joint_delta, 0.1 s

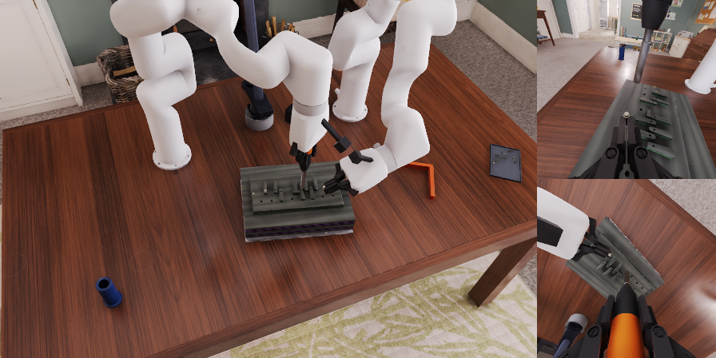R joints 20 1 17 103 0 75 5, 449 -37 1065, 0 1 -100, 53 -85 -1, 30. L joints -11 16 22 135 86 64 -139, 460 47 906, -1 -95 -32, -99 -4 13, 2. Camera 1114 -388 1861, -60 23 -77, 35 94 1

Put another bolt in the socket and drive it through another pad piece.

R500500500499500501500470 L525531523485555484411498
